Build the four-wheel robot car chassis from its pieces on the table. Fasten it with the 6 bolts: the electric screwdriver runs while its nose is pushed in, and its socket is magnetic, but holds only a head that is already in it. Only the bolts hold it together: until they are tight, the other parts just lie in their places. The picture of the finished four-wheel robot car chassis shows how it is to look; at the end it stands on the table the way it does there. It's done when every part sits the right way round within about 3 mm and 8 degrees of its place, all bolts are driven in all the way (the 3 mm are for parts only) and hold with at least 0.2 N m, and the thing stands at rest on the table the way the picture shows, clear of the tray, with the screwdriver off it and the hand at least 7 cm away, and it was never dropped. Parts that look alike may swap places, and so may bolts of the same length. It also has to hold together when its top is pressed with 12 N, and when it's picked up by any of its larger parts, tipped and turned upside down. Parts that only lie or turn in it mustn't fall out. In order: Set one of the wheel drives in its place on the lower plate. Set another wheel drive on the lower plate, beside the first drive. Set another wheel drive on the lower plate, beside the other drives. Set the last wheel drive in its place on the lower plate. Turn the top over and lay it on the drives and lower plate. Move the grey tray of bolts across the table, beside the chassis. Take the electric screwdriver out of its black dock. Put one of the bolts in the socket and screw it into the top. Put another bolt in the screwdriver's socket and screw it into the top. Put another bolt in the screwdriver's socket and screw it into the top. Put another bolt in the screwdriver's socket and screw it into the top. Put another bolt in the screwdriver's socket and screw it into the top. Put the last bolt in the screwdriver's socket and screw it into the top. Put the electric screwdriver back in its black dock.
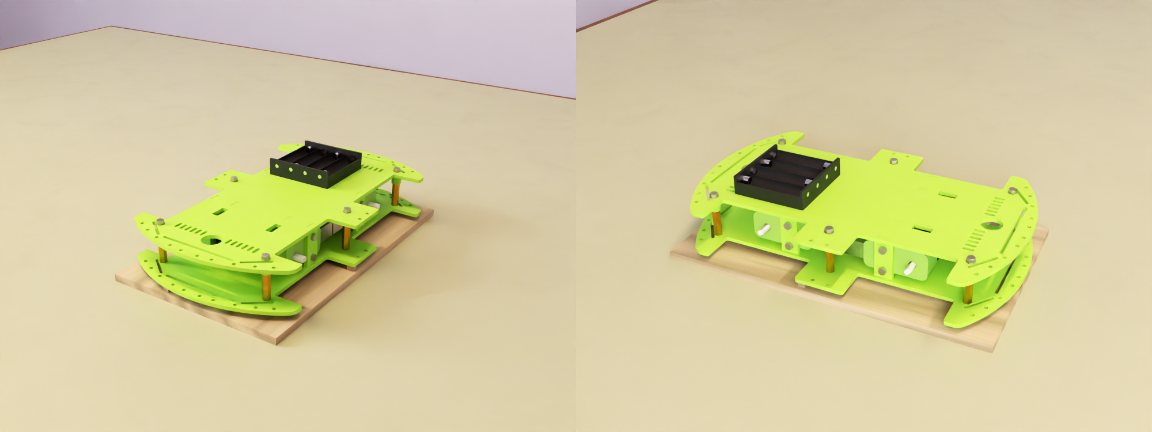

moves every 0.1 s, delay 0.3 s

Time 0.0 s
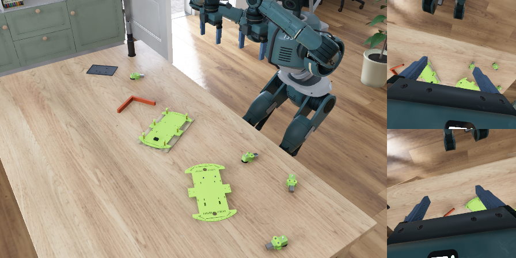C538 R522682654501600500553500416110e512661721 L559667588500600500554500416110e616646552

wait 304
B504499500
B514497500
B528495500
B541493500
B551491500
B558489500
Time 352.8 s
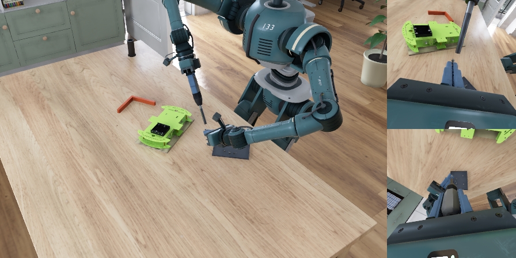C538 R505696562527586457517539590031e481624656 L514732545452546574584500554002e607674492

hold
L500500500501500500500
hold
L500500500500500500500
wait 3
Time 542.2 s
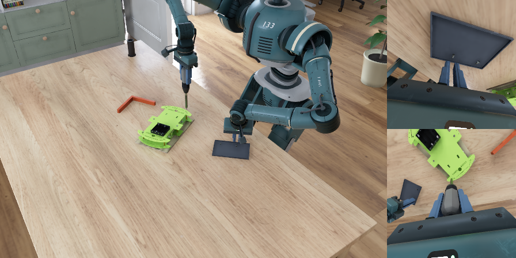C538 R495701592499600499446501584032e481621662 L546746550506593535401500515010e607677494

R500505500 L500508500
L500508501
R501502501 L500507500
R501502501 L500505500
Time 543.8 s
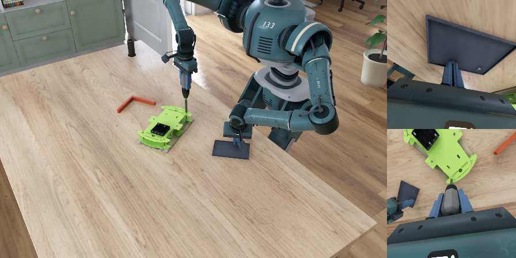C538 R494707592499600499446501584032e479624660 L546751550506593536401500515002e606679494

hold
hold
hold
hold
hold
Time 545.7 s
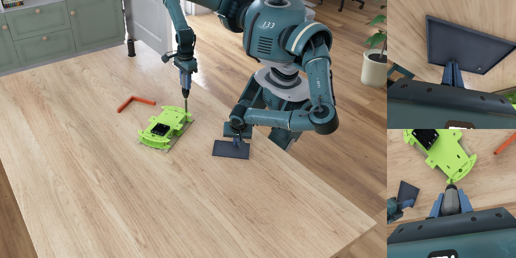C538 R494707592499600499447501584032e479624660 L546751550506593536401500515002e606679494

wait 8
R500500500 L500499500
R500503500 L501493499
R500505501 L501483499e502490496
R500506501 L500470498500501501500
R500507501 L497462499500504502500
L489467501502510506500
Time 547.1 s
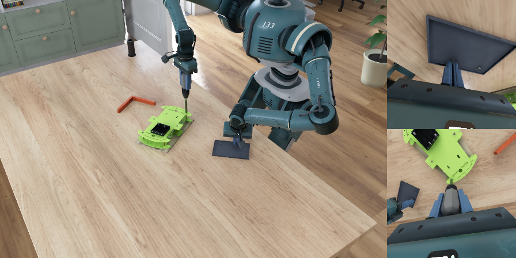C538 R494708592499600499447500584032e479624660 L546750550506593535401500515002e606679494

R500505500 L479478505504518511500
L469489509504527517500
R500505501 L464496511504532521500
R500505501 L462499512504532523500
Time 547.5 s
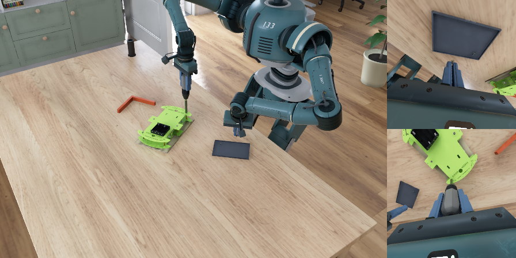C538 R494708592499600499447500584032e479625660 L545736549504593536403496522002e607673492

L462499511503531523500
R500505501 L463499511501531524500
L465500511500530524500e480506507
R500505501 L463500511499530524500
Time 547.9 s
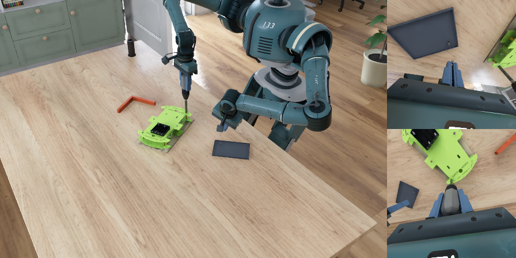C538 R494709591499600499447500584032e479625659 L531733554495590542425468559002e599675494

L462498510499530525500
L462498510498529525500
R500505501 L463498510497528526500
L465499510496527526500
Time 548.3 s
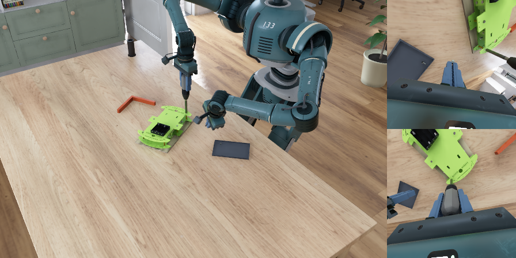C538 R494709591499600499446500584032e479625659 L515733559485586548473449582002e589679497

R500505501 L465499510495527527500
R500506501 L465498511494527528500
L465497512493526528500
L464499511492525528500
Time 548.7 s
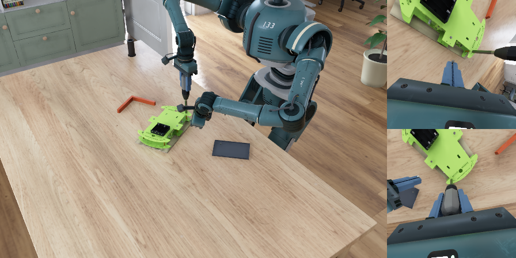C538 R494709592499600499446500584032e479625659 L500732564475580554527452583002e581683502

L466503510492523526500
L476511506494516520500
L486517504496509512500
L494517501498504505500
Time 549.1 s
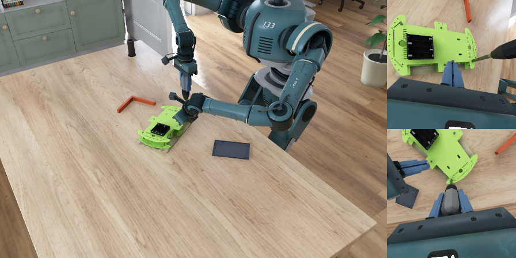C538 R494709592499600499446500584032e479625659 L485731569466573559572480567002e573686509

R500505500 L497514500
R501506500 L500510499
L500506500
hold
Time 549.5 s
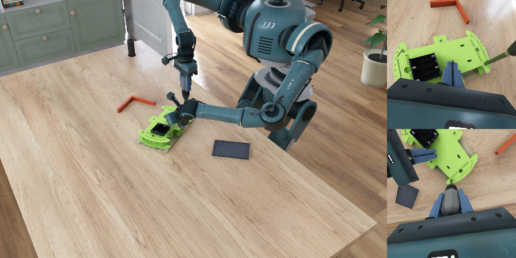C538 R494709591499600499446500584032e479625659 L477737571461569561584500554002e569691514

hold
hold
R500505501
hold
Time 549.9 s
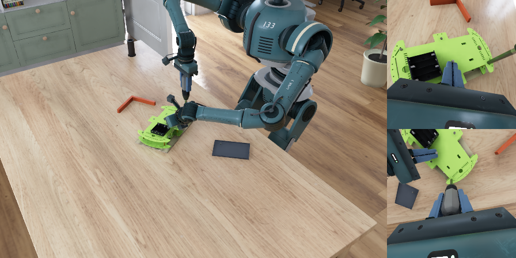C538 R494709591498600499446500584032e479625659 L477739571461569561584500554002e569692515

hold
hold
hold
hold
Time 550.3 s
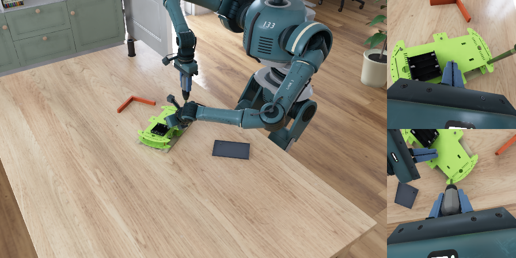C538 R494710591498600499446500584032e479625659 L477739571461569561584500554002e569692515

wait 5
R500502501
R500498501
R499492501
R499485500
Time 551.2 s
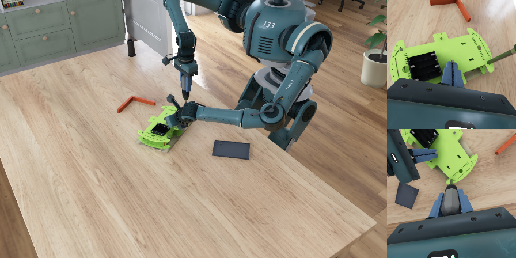C538 R494709591498600499446500584032e479625659 L477739571461569561584500554002e569692515

R501475496499503499500e505487505 L500502500499500500500
R503473491497506498500 L500500499
R506478483493512495500 L502493498
R509485475490518491500 L506486495
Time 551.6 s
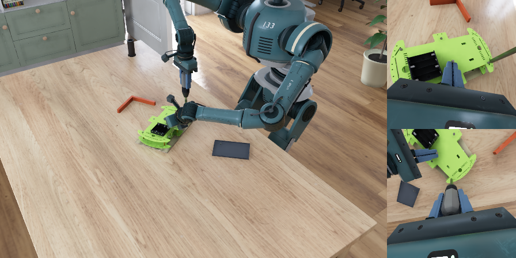C538 R494705592499600499447500585032e479624660 L477739571461569561584500554002e569692515

R511491469488522488500 L517485488499500499500
R512492465487524486500 L528489481498500498500
R513492465488523485500 L536493475498500498500
R512493468490522485500 L541495475498500498500
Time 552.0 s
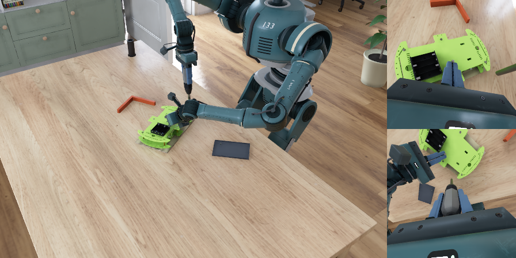C538 R497697583507599487466515593032e481621661 L479735569461570560584500554002e570690513

R512496471491519486500 L542497474498500498500
R511500475493515488500 L541498474498501498500
R509504483496509492500 L540498474498501498500
R505506490498504496500 L538498474497500498500e537485487
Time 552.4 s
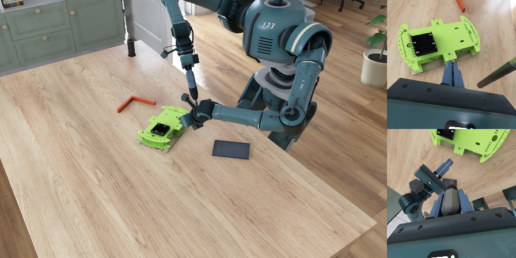C538 R502694568520592466504534594032e479625660 L495732559462573558584500554002e583687503

R502504496 L530499479
L520499486499501499500
L510500493
hold
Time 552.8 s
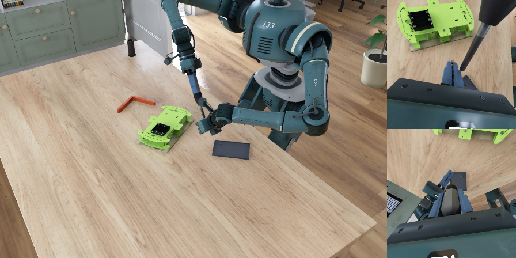C538 R505696562525588459518538591032e478628656 L511731547464576555584500554002e600682496

R500499500499500500500
hold
hold
hold
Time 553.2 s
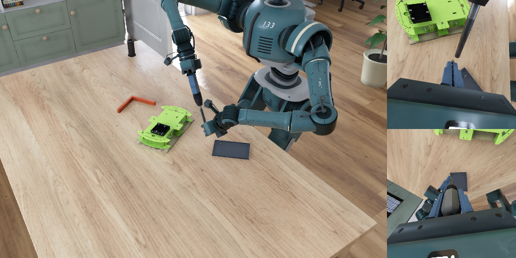C538 R505696562524588459518538591032e478628656 L515731544465576555584500554002e605680495

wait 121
L501499500
L503495501
L503491502
L501492503
L499493502
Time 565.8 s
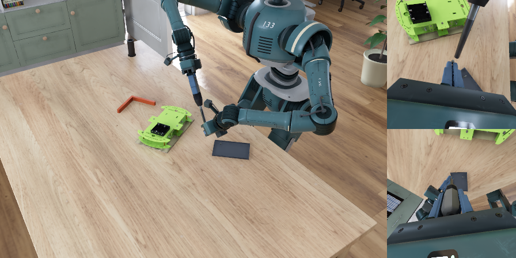C538 R505696562524588458518538591032e478628656 L515731544465576555584500554002e605680495

L498494502
L499496502
L499498502500500500500
L499499502
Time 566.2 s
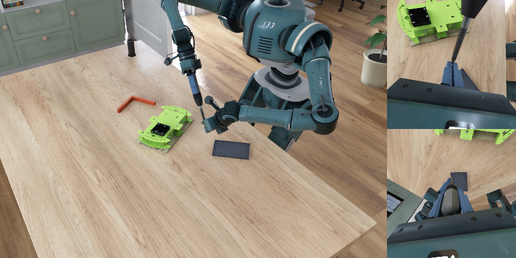C538 R505696562524588458518538591032e478628656 L515727545465576555584500554002e606679494

R500500500 L498499503
L498499503498500499500
L500499501493500496500
L501497500490500493500
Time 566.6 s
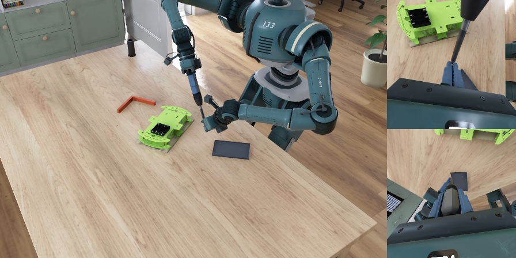C538 R505696562524587458518539591032e478628656 L515727546465576554584500554002e605679494

L501497499488500491500
R500500500498496502500 L501497499489500492500
R500500500494482508500 L501498500493500496500
R500500500491469514500
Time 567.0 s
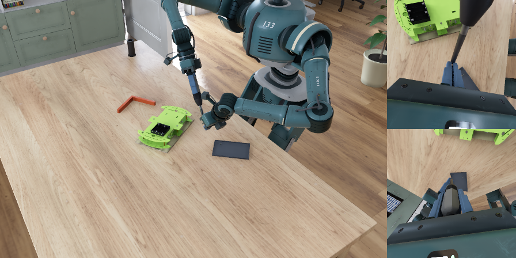C538 R505696562524588458518538591032e478628656 L515727546471585545584500554002e601677494

R501500499489464517500 L500500501
R501500500489464517500e498507501 L499500501
R500500500489464517500
R500500500489463517500 L499500501
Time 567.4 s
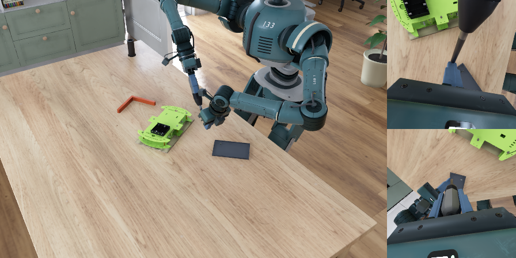C538 R505696562524587458483546587032e477630657 L515726546476590537584500554000e596675495

R500500500489464517500 L499500501
R500500500490466516500
R500499500492474512500
R500500499495484508500 L500500500
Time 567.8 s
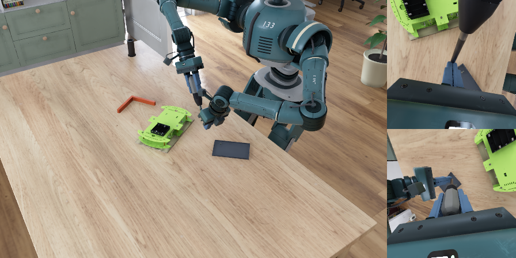C538 R505696562524587458431546556032e476634658 L514726547476590537584500554000e596675495

R500500499497492504500
hold
R500499500
hold
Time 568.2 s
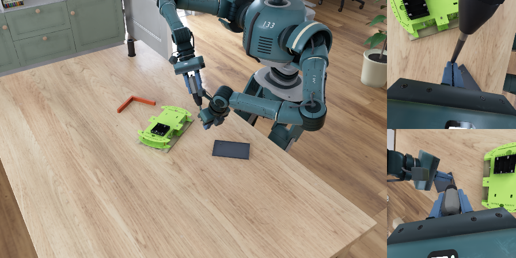C538 R505696562524587458411537525031e476637658 L514727547476590537584500554000e596675495

hold
hold
R500500500
hold
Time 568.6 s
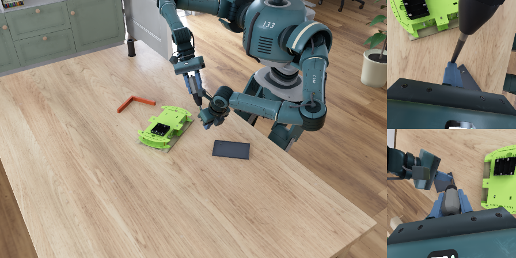C538 R505696562524587457410537524031e476637658 L514727547476590537584500554000e596675495

hold
R500499500
hold
hold
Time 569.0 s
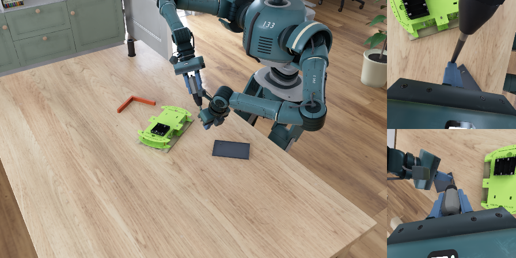C538 R505696562524587457410537524031e476638658 L514727547476590538584500554000e596675495

hold
hold
hold
hold
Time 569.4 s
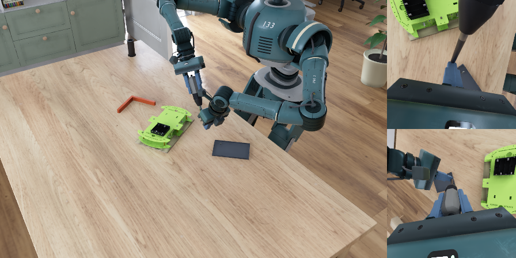C538 R505696562524587457410537524031e476637658 L514727547476590538584500554000e596675495

hold
hold
hold
hold
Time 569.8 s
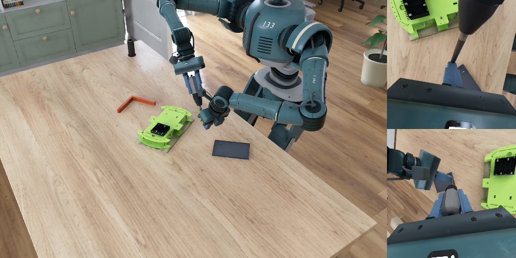C538 R505696562525587457410537524031e476638658 L514727547476589538584500554000e596675495

L500501500500500500514
L500501500500500500508
hold
hold
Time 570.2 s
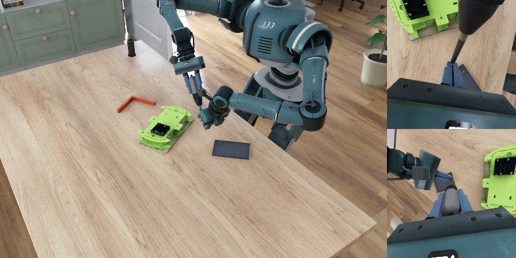C538 R505696562524587457410537524031e476637658 L514727547476590537584500554002e596675495

hold
L501502499
L502504498502500501500
L502506497505500503500
L502507496507500505500
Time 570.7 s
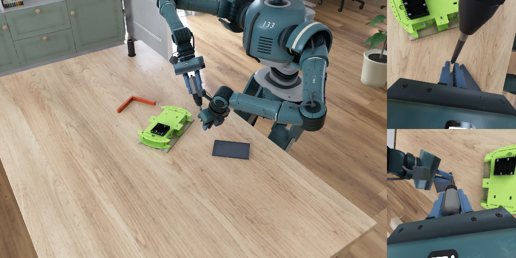C538 R505696562524587457410537524031e476637658 L514727547476589537584500554009e596675495

L501507496510500507500
L500505497511500508500
L500504498509500506500
L500502499506500504500
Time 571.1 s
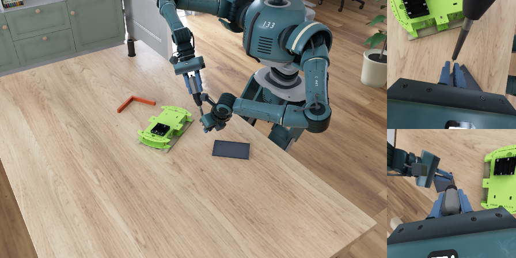C538 R505696562524587457410537524031e476637658 L515730545472585544584500554009e600677495

hold
hold
L499499500
hold
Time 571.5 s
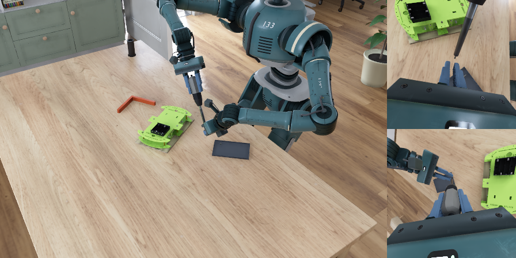C538 R505696562524587457410537524031e476637658 L515731544465577554584500554009e606680495

hold
hold
hold
hold
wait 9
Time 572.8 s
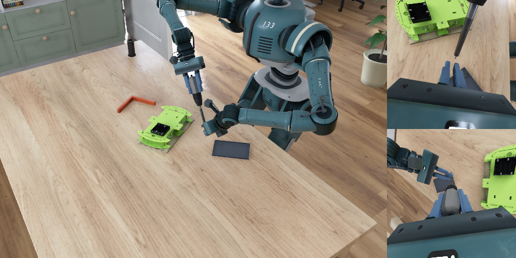C538 R505696562524587457410537524031e476637658 L515731544465577554584500554009e606680495

hold
hold
hold
hold
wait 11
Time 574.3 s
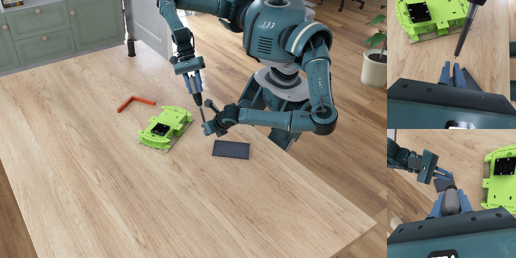C538 R505696562524587457410537524031e476637658 L515731544465577554584500554009e606680495

hold
hold
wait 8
R500497501 L502499498501499499500
R499495502 L505498495501497497500
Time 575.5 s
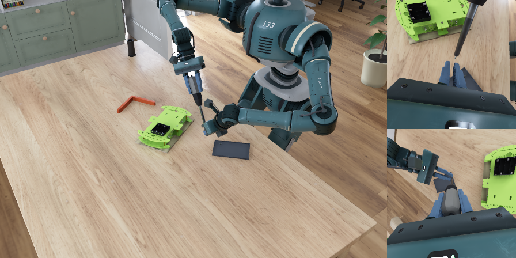C538 R505696562524587457410537524031e476637658 L515731544465577554584500554009e606680495

R496491506501501500500 L507499495503491492500
R493489510502502500500 L508500497505485486500
R486491517505506500500 L508503501507479480500
R479497525510511501500 L507504504507475477500
R472502533513515501500e503486517 L507505506507473476500e493495498
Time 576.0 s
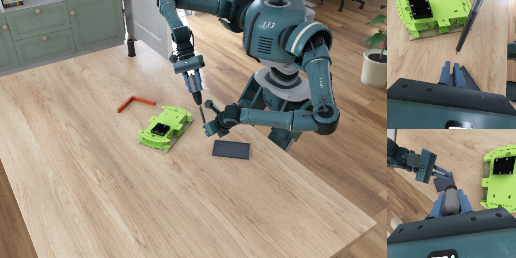C538 R504694563524587458411537525031e476637659 L516731543466577554581495559009e607679494

R469504538515518502500 L507505506506471476500
R466505542516520503500 L507505507506471476500
R464505543517521505500 L507504507505471477500
R463505542516521506500 L507504506504471477500
